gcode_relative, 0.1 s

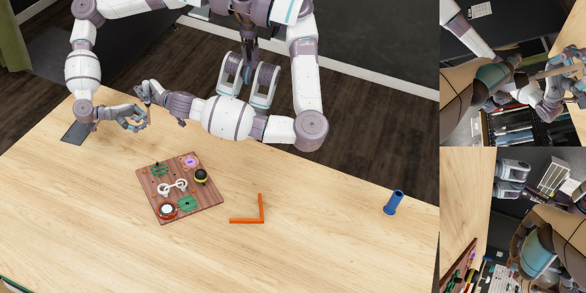R 478 -225 889, 13 97 -22, -98 16 12, 0, tips 24 48 133, 28 64 135, 9 54 84. L 520 -254 1065, 40 -86 -33, 88 46 -13, 0, tips 84 -118 98, 31 -42 81, 7 -44 71. Base. Camera 1550 543 2149, -64 -26 -72, -43 90 5

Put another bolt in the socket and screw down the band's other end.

T1 G91 G1 X4.3 Y-13.7 Z-0.6 A-3.0 B1.0 C-1.0 S0.0
T1 M100 (thumb) 0.8 -2.5 0.7
T1 M100 (index) 0.2 3.4 0.8
T1 M100 (middle) 0.0 0.0 2.1
T2 G91 G1 X6.7 Y20.5 Z-2.4 A0.0 B0.0 C1.6 S0.0
